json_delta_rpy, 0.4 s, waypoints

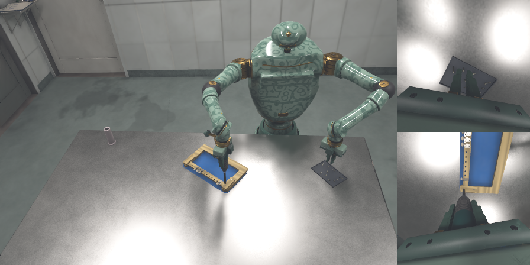R 656 -333 204, 0 -2 -100, -93 38 0, 35. L 512 192 49, 0 1 -100, 65 76 1, 11. Base. Camera 1646 -252 1282, -74 -13 -66, -8 99 -11

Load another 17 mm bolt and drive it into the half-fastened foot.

{"right": {"position": {"x": 1.5, "y": -2.5, "z": 1.3}, "rotation": {"roll": 0.5, "pitch": 0.0, "yaw": 0.0}, "grip": 0.23}, "base": {"forward": 0.0, "left": 0.5, "turn_left": 0.0}}
